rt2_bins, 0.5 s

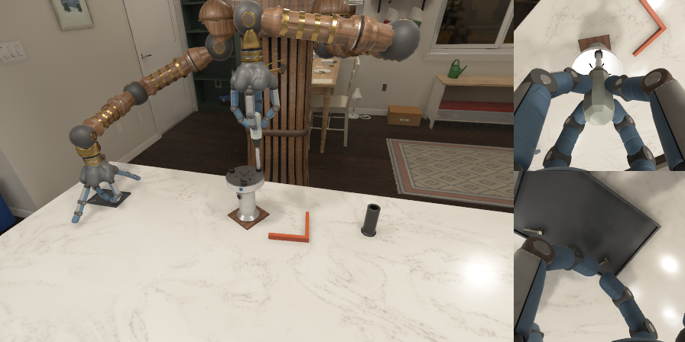R 651 -582 781, -1 1 -100, 28 96 0, 9, tips 0 -14 163, 146 0 157, 0 14 163, -145 0 159. L 607 22 1115, 1 2 -100, 0 100 2, 27, tips 0 22 178, 24 -1 177, -1 -24 178, -23 0 177. Base. Camera 1384 189 1434, -83 -18 -53, -19 98 -5

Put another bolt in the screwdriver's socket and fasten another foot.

0 128 128 113 128 127 129 243 128 128 128 128 128 128 128 128 128 128 128 128 128 128 128 128 128 128 239 128 128 128 128 128 128 128 128 128 128 128 128 128 128 128
